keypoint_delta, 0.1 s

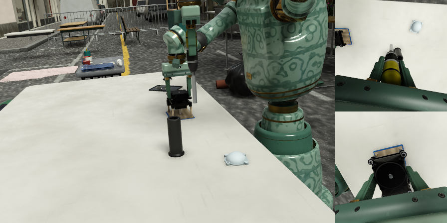R 17 339 1263, -1 100 -1, -99 -1 -17, 67. L 59 137 975, -1 100 0, -3 0 -100, 31. Base. Camera 428, -2 31 95, 100 8 0

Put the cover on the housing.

R501504500491499500510500503 L500499500501500511500500491
